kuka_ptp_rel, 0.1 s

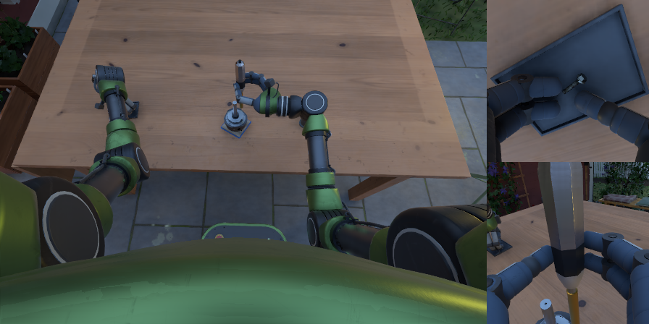R joints -5 4 98 83 -83 17, 591 24 225, 69 72 -12, 72 -69 1, 22, tips 0 -20 144, 12 20 146, -12 20 145. L joints 23 29 59 -28 -58 -133, 626 505 5, 0 0 -100, 48 88 0, 11, tips 0 14 129, 12 -14 130, -12 -13 130. Torso joints 606. Base. Camera 90 3 825, 36 1 -93, 3 -100 0

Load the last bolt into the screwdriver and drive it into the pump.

R: GRIP(7.4)
L: PTP_REL {A1 0.00, A2 0.02, A3 -0.10, A4 -0.03, A5 0.07, A6 0.05}
L: GRIP(10.2)
